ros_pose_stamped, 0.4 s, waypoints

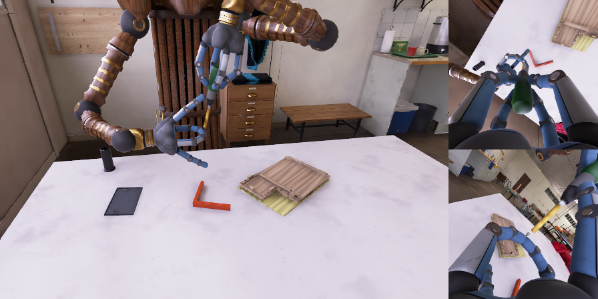R 594 2 214, 0 100 1, 100 0 0, 0, tips 0 -7 163, 133 0 168, 0 7 162, -133 0 168. L 600 34 398, -1 -23 -97, -3 97 -23, 30, tips 0 25 178, 26 0 178, 1 -24 178, -23 0 178. Base. Camera 1467 -108 629, -86 18 -48, 19 98 1
right_pose: {position: {x: 0.5942, y: 0.0021, z: 0.2141}, orientation: {x: -0.497, y: -0.496, z: -0.504, w: 0.503}}
right_gripper: {position: 0.0000}
right_thumb: {thumb_x: 0.0000, thumb_y: -0.0068, thumb_z: 0.1625}
right_index: {index_x: 0.1332, index_y: 0.0001, index_z: 0.1677}
right_middle: {middle_x: 0.0003, middle_y: 0.0065, middle_z: 0.1625}
right_ring: {ring_x: -0.1330, ring_y: 0.0000, ring_z: 0.1677}
left_pose: {position: {x: 0.6002, y: 0.0336, z: 0.3977}, orientation: {x: 0.014, y: -0.993, z: 0.118, w: 0.005}}
left_gripper: {position: 0.0298}
left_thumb: {thumb_x: 0.0000, thumb_y: 0.0254, thumb_z: 0.1780}
left_index: {index_x: 0.0260, index_y: 0.0002, index_z: 0.1781}
left_middle: {middle_x: 0.0007, middle_y: -0.0240, middle_z: 0.1777}
left_ring: {ring_x: -0.0229, ring_y: 0.0002, ring_z: 0.1780}
base: {forward: 0.0000, left: 0.0000, turn_left: 0.000}

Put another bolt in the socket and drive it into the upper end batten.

right_pose: {position: {x: 0.5965, y: 0.0002, z: 0.2208}, orientation: {x: -0.503, y: -0.498, z: -0.499, w: 0.501}}
right_thumb: {thumb_x: 0.0000, thumb_y: -0.0054, thumb_z: 0.1616}
right_index: {index_x: 0.1323, index_y: 0.0001, index_z: 0.1685}
right_middle: {middle_x: 0.0008, middle_y: 0.0037, middle_z: 0.1604}
right_ring: {ring_x: -0.1330, ring_y: 0.0000, ring_z: 0.1678}
left_pose: {position: {x: 0.6003, y: 0.0337, z: 0.3987}, orientation: {x: 0.014, y: -0.993, z: 0.118, w: 0.005}}
left_gripper: {position: 0.0145}
left_thumb: {thumb_x: 0.0040, thumb_y: -0.0021, thumb_z: 0.1606}
left_index: {index_x: -0.0179, index_y: 0.0048, index_z: 0.1462}
left_middle: {middle_x: -0.0004, middle_y: 0.0149, middle_z: 0.1497}
left_ring: {ring_x: 0.0042, ring_y: -0.0044, ring_z: 0.1620}
base: {forward: 0.0000, left: 0.0001, turn_left: 0.000}
